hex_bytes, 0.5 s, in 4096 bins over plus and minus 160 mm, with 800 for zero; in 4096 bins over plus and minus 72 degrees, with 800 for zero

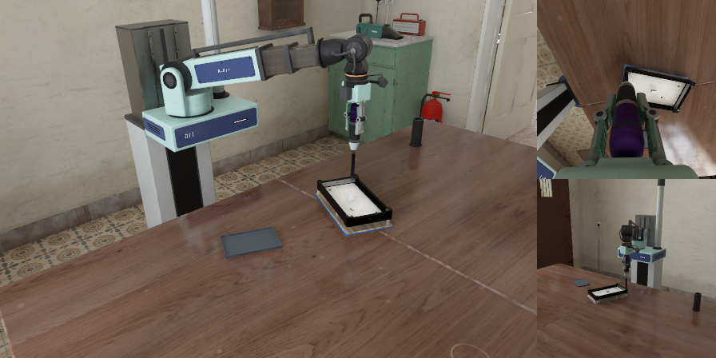R 233 447 1220, 0 100 0, 47 0 -88, 32. Base. Camera 658, -2 44 90, 100 5 0

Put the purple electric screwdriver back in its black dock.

AC370262C800800800C3D800800800
